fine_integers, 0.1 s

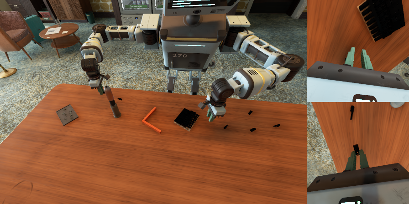R 384 -537 74, 0 0 -100, 99 16 0, 12. L 502 141 74, 0 -1 -100, -96 -29 0, 20. Base. Camera 994 -50 717, -65 -15 -74, -17 98 -5
38379,-53683,7406,-20373,-23884,-17,1221,50157,14054,7375,25182,-18715,79,2030,0,0,0

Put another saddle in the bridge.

38715,-48431,7407,-21173,-23138,-23,951,50731,18804,6706,27350,-15409,89,2030,0,9,0
